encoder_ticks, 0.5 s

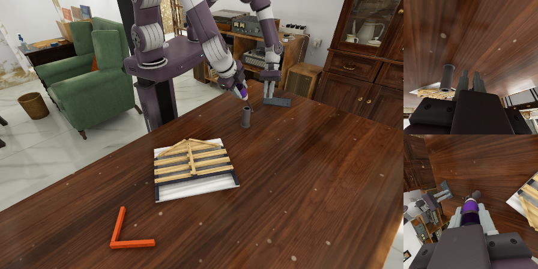R joints 14 16 37 93 53 46 -48, 464 -153 1033, 17 55 -82, -9 -82 -57, 35. L joints 5 40 41 75 59 31 34, 498 127 880, 15 -43 -89, 99 8 13, 14. Torso joints 776. Base. Camera 753 -846 1423, -44 64 -63, 84 53 -5
2202,2230,2464,3106,2655,2568,1502,35,2102,2498,2514,2907,2724,2404,2431,14,776,0,0,2048

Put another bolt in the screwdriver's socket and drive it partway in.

2338,2249,2432,3107,2516,2480,1633,0,2120,2708,2249,2897,2040,2337,3073,14,776,0,0,2048
